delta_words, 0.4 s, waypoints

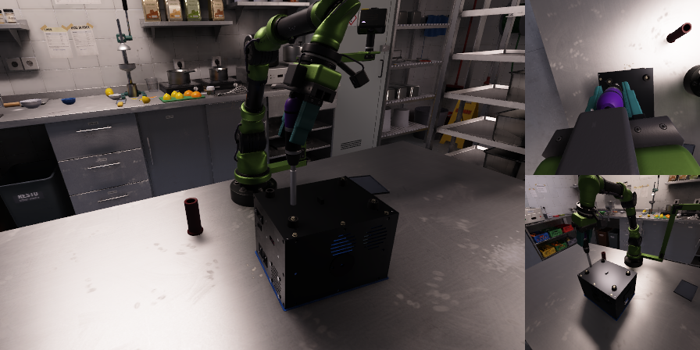R 50 163 526, -35 92 -16, -40 1 92, 34. Camera 524, -1 42 91, 100 3 0

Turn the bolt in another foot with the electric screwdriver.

R left 1 near 3 tipaway 0 close 34
